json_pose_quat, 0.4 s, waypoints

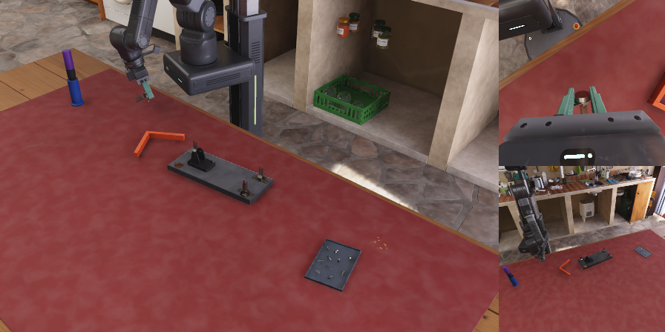R 337 164 71, -26 4 -96, 14 99 0, 28. Base. Camera 864 1816 971, -40 -70 -59, -87 50 0
{"arm": {"position": [0.337, 0.164, 0.071], "rotation": [0.133, -0.070, -0.989, -0.009], "gripper": 0.028}, "base": [0.000, 0.000, 0.000]}

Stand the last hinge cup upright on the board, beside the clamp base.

{"arm": {"position": [0.338, 0.164, 0.080], "rotation": [0.134, -0.071, -0.988, -0.008], "gripper": 0.000}}
